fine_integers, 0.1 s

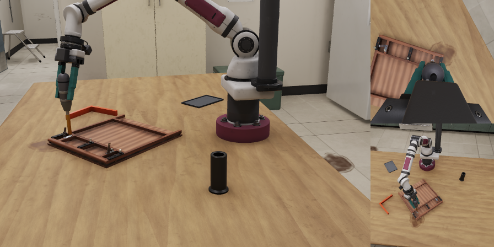R 546 -21 914, 21 27 -94, 81 -59 1, 35. Camera 360 1285 1254, -13 -94 -33, -99 14 -2
54562,-2130,91439,-26365,-13414,-4639,3519

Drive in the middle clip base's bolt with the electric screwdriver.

54463,-2227,91229,-25576,-14418,-4433,56
